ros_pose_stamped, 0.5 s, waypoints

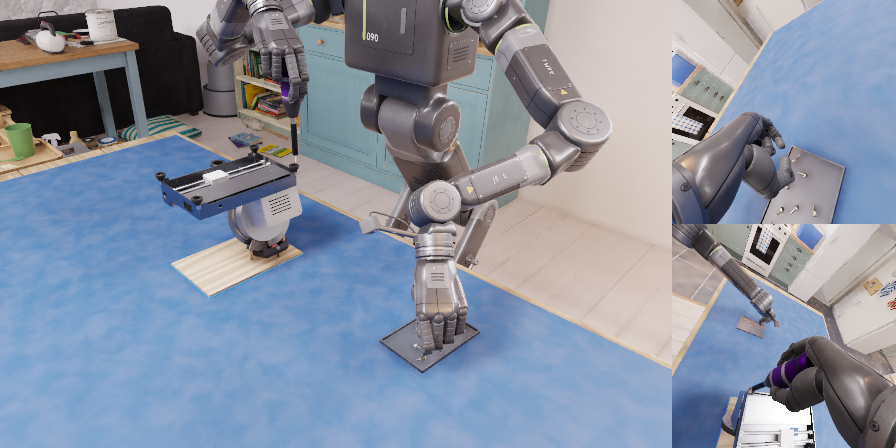R 426 79 349, -2 2 -100, 34 94 1, 28, tips 17 27 125, 24 70 125, 7 70 125, -10 43 56, -22 42 51. L 495 464 36, 3 3 -100, -70 -71 -4, 3, tips 17 -33 106, 18 -60 108, 6 -43 75, -10 -40 66, -21 -39 59. Base. Camera 1058 834 621, -62 -62 -49, -71 70 0
right_pose: {position: {x: 0.4261, y: 0.0793, z: 0.3489}, orientation: {x: -0.173, y: -0.985, z: -0.009, w: 0.010}}
right_gripper: {position: 0.0283}
right_thumb: {thumb_x: 0.0174, thumb_y: 0.0266, thumb_z: 0.1245}
right_index: {index_x: 0.0236, index_y: 0.0703, index_z: 0.1246}
right_middle: {middle_x: 0.0068, middle_y: 0.0696, middle_z: 0.1247}
right_ring: {ring_x: -0.0100, ring_y: 0.0430, ring_z: 0.0558}
right_little: {little_x: -0.0218, little_y: 0.0417, little_z: 0.0507}
left_pose: {position: {x: 0.4948, y: 0.4639, z: 0.0355}, orientation: {x: -0.925, y: 0.379, z: -0.007, w: 0.018}}
left_gripper: {position: 0.0032}
left_thumb: {thumb_x: 0.0172, thumb_y: -0.0335, thumb_z: 0.1062}
left_index: {index_x: 0.0181, index_y: -0.0601, index_z: 0.1077}
left_middle: {middle_x: 0.0062, middle_y: -0.0433, middle_z: 0.0746}
left_ring: {ring_x: -0.0099, ring_y: -0.0402, ring_z: 0.0660}
left_little: {little_x: -0.0214, little_y: -0.0395, little_z: 0.0595}
base: {forward: 0.0000, left: 0.0000, turn_left: 0.000}

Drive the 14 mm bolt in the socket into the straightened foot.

right_pose: {position: {x: 0.4261, y: 0.0792, z: 0.3500}, orientation: {x: -0.174, y: -0.985, z: -0.009, w: 0.010}}
right_gripper: {position: 0.0135}
right_thumb: {thumb_x: 0.0194, thumb_y: 0.0588, thumb_z: 0.1114}
right_index: {index_x: 0.0214, index_y: 0.0532, index_z: 0.1189}
right_middle: {middle_x: 0.0063, middle_y: 0.0536, middle_z: 0.1187}
right_ring: {ring_x: -0.0102, ring_y: 0.0432, ring_z: 0.0564}
right_little: {little_x: -0.0213, little_y: 0.0414, little_z: 0.0508}
left_pose: {position: {x: 0.4946, y: 0.4639, z: 0.0357}, orientation: {x: -0.925, y: 0.379, z: -0.006, w: 0.018}}
left_gripper: {position: 0.0036}
left_thumb: {thumb_x: 0.0181, thumb_y: -0.0330, thumb_z: 0.1064}
left_index: {index_x: 0.0182, index_y: -0.0611, index_z: 0.1078}
left_middle: {middle_x: 0.0060, middle_y: -0.0433, middle_z: 0.0747}
left_ring: {ring_x: -0.0099, ring_y: -0.0402, ring_z: 0.0666}
left_little: {little_x: -0.0214, little_y: -0.0396, little_z: 0.0595}
base: {forward: -0.0002, left: 0.0003, turn_left: 0.000}
